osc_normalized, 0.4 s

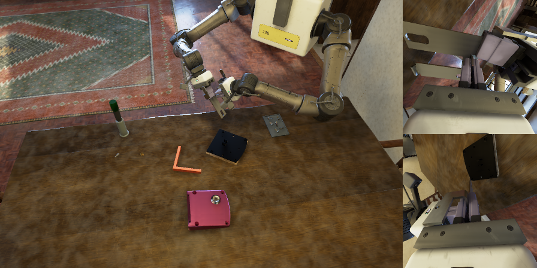R 524 -103 253, 14 63 -77, 0 -77 -63, 3. L 481 -78 250, 1 -77 -64, 1 -64 77, 3. Base. Camera 1281 415 1095, -51 -38 -77, -59 81 -1

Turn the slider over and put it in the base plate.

[-0.001, -0.001, -0.002, 0.002, -0.012, -0.003, 0.70, 0.000, 0.000, 0.000, 0.000, 0.000, 0.000, 1.00, 0.000, 0.000, 0.000]
